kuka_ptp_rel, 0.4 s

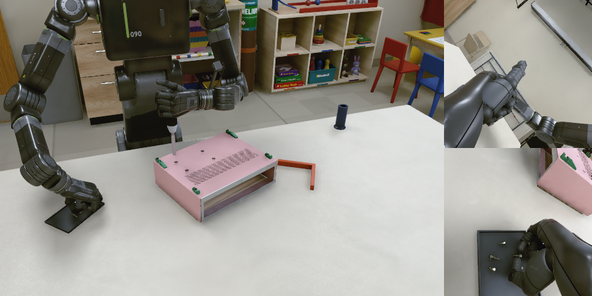R joints 21 36 -28 72 76 -83 -92, 374 -284 0, -6 -8 -100, -15 99 -7, 3, tips 17 34 106, 18 60 108, 7 44 74, -10 40 66, -21 39 60. L joints 7 16 -23 111 105 -56 16, 309 -43 327, -53 -84 8, -85 52 -11, 0, tips 66 -95 80, 22 -43 78, 5 -36 72, -11 -34 70, -29 -48 78. Torso joints 394. Base. Camera 1390 -193 792, -81 27 -52, 32 95 0

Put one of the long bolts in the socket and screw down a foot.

R: PTP_REL {A1 0.02, A2 -0.01, A3 0.00, A4 -0.05, A5 0.00, A6 -0.01, A7 -0.03}
R: GRIP(0.0)
R: SET_thumb({thumb_x -0.1, thumb_y 5.1, thumb_z 0.0})
R: SET_index({index_x -0.2, index_y -4.2, index_z 0.2})
